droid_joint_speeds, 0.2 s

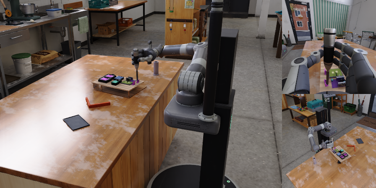R joints 94 78 73 74 -25 119 -51, 488 -313 215, 30 95 1, 95 -30 -2, 27, tips 0 -27 175, 30 23 178, 0 24 178, -30 24 177. Torso joints 588. Base. Camera -206 1396 751, 34 -86 -39, -93 -36 -2

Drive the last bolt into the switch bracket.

[-0.02, 0.00, 0.00, -0.05, -0.02, 0.05, -0.01, 0.92, 0.000, 0.000, 0.000, 0.000, 0.000, 0.000, 0.000, 0.000, 0.000, 0.000, 0.000, 0.000, 0.000, 0.000, 0.000, 0.00]
